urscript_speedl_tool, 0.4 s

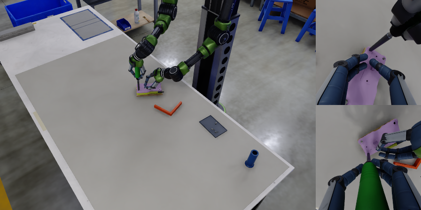R -131 1069 1269, 2 100 -1, 95 -2 -30, 14, tips 0 -16 145, 12 15 146, -12 16 146. L -76 1153 1270, -69 72 -6, -42 -34 84, 4, tips 0 11 146, 12 -10 147, -12 -10 146. Base. Camera 1995, 0 73 69, 100 0 0

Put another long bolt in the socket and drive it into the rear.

speedl(in_tool([-0.001, 0.000, 0.005, 0.00, 0.00, 0.00]), a=5) # right
rq_move(255) # right
set_thumb([0.000, 0.000, 0.000]) # right
set_index([0.000, -0.003, -0.001]) # right
set_middle([0.000, 0.000, 0.000]) # right
speedl(in_tool([0.000, 0.000, 0.000, 0.00, 0.00, 0.00]), a=5) # left
rq_move(248) # left
set_thumb([0.000, 0.000, 0.000]) # left
set_index([0.000, 0.000, 0.000]) # left
set_middle([0.000, 0.000, 0.000]) # left
set_base([0.000, 0.000, 0.000])
